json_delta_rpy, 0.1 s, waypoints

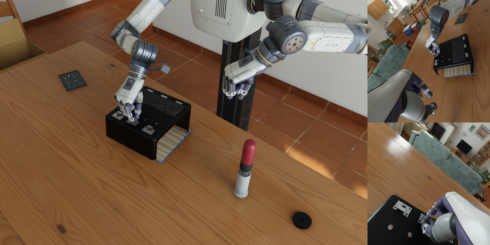R 589 37 911, 3 9 -100, 99 15 5, 0, tips 15 37 124, 16 55 125, 7 45 63, -10 43 56, -22 42 51. L 440 329 1072, 0 0 -100, -64 77 0, 4, tips 16 -33 124, 16 -61 125, 6 -43 74, -10 -40 66, -22 -40 59. Base. Camera 1076 710 1611, -55 -50 -66, -67 74 0

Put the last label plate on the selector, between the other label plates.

{"right": {"position": {"x": 0.1, "y": -1.2, "z": -2.1}, "thumb": {"thumb_x": 1.4, "thumb_y": 7.8, "thumb_z": -2.5}, "index": {"index_x": 1.1, "index_y": -9.1, "index_z": -3.3}, "middle": {"middle_x": 0.0, "middle_y": 0.0, "middle_z": -0.1}, "ring": {"ring_x": -0.1, "ring_y": 0.3, "ring_z": -0.1}, "little": {"little_x": 0.5, "little_y": -0.2, "little_z": 0.3}}, "left": {"position": {"x": 0.1, "y": 0.1, "z": 0.0}, "rotation": {"roll": 0.1, "pitch": -0.1, "yaw": -0.1}, "grip": 0.05, "thumb": {"thumb_x": 0.0, "thumb_y": -0.5, "thumb_z": -0.2}, "index": {"index_x": -0.1, "index_y": 0.0, "index_z": 0.0}, "middle": {"middle_x": 0.0, "middle_y": 0.1, "middle_z": -0.1}, "ring": {"ring_x": 0.0, "ring_y": 0.0, "ring_z": 0.1}, "little": {"little_x": 0.2, "little_y": 0.0, "little_z": -0.6}}, "base": {"forward": 0.0, "left": -0.8, "turn_left": 0.0}}
